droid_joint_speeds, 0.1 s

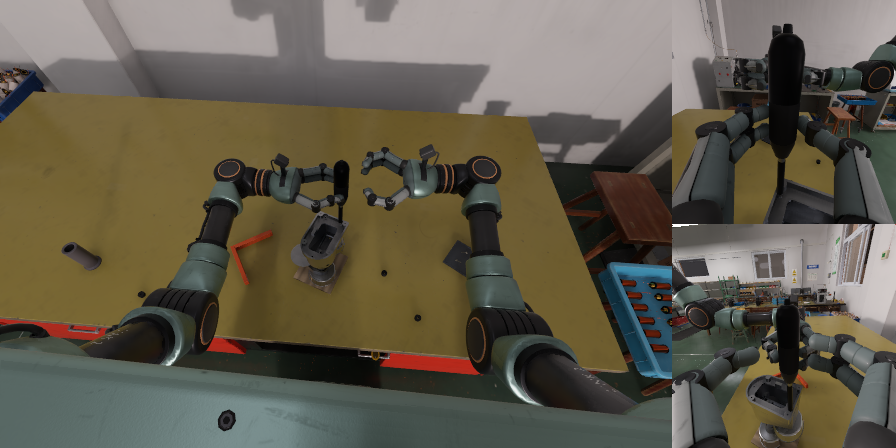R joints 26 0 71 91 -96 7, 532 -8 359, -10 99 0, 99 10 0, 48, tips 0 -33 129, 12 32 131, -12 32 131. L joints 23 5 68 94 -94 1, 533 41 317, -3 -100 0, -100 3 0, 26, tips 0 21 145, 12 -22 146, -12 -22 147. Torso joints 836. Base. Camera 123 7 824, 54 5 -84, 10 -100 0

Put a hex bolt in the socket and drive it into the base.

[0.00, 0.00, 0.00, 0.00, 0.00, 0.00, 0.62, 0.000, 0.000, 0.000, 0.000, 0.000, 0.000, 0.000, 0.000, 0.000, 0.00, 0.00, 0.00, 0.00, 0.00, 0.00, 0.91, 0.000, 0.000, 0.000, 0.000, 0.000, 0.000, 0.000, 0.000, 0.000, 0.000, 0.000, 0.000, 0.00]
